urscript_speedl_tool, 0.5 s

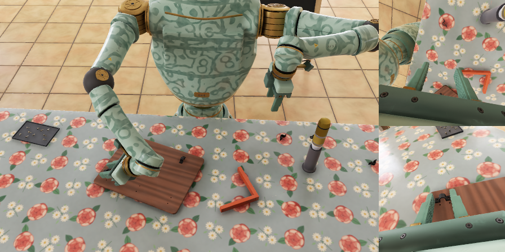R -282 960 753, -74 58 34, 41 -1 91, 32. L 260 786 894, -7 99 12, 8 13 -99, 52. Base. Camera 1012, -1 71 71, 100 1 0

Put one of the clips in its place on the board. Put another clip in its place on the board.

speedl(in_tool([-0.004, -0.001, 0.003, 0.00, 0.00, 0.00]), a=5) # right
rq_move(184) # right
speedl(in_tool([0.219, 0.028, -0.007, 0.07, -0.05, 0.71]), a=5) # left
rq_move(135) # left
set_base([0.000, 0.000, 0.000])
